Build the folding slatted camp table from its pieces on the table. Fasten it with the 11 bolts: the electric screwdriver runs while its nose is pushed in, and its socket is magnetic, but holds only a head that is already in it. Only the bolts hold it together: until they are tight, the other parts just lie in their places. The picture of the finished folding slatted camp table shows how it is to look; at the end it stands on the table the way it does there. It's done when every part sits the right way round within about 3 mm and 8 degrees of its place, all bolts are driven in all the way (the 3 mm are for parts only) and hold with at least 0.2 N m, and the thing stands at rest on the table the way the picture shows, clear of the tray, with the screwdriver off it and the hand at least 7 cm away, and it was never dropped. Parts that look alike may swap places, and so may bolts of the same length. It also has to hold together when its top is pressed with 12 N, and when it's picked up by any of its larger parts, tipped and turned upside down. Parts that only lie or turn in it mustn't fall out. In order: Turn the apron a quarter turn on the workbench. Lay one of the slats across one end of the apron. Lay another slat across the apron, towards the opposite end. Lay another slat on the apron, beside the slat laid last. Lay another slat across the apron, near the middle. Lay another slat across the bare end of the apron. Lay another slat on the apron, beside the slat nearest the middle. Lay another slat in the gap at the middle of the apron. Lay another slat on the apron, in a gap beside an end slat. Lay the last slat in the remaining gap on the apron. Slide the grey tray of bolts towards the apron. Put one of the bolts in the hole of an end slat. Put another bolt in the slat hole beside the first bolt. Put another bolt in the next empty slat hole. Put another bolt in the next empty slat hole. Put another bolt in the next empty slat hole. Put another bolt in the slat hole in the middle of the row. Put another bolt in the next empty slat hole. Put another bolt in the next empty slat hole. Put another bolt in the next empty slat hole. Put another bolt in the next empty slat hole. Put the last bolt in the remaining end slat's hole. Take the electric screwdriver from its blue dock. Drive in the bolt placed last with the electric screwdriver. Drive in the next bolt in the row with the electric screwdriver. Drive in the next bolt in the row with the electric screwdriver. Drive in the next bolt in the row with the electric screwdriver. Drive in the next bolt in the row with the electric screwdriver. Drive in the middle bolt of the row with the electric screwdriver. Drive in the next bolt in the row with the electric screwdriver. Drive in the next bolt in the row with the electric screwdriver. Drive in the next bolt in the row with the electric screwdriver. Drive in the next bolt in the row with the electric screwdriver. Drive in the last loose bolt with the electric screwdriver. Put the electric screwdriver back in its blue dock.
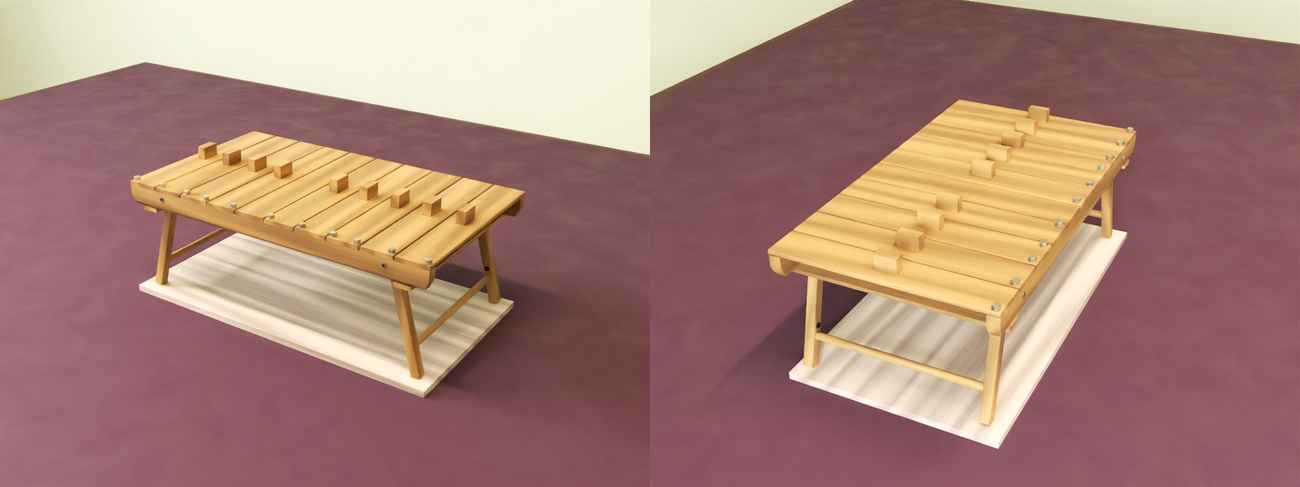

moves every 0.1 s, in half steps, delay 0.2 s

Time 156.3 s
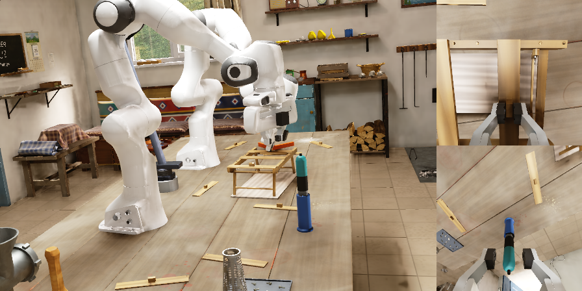C513 R534584612499600500575500566036e430481637 L541616727468594513539500592018e494488784

R507560543500550500500 L494478499
R508562545500552500500 L483470496
R506562546500550498500 L466472493500500500517
R506564548500550498500 L440488488
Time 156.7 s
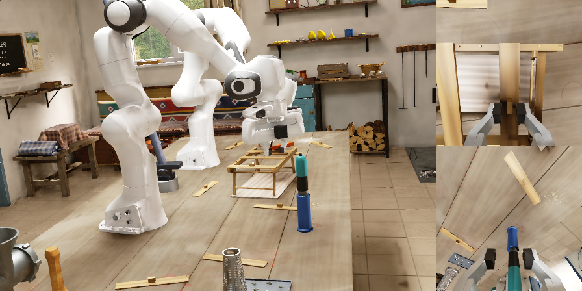C513 R536596620499600500593501537036e436482636 L540613727469594513539500592019e493488785

R506564548500550500500 L419508485500502502500
R506562548500550500500 L404518482
R508562545500550498500 L400516481
R508562545500550498500 L398514481
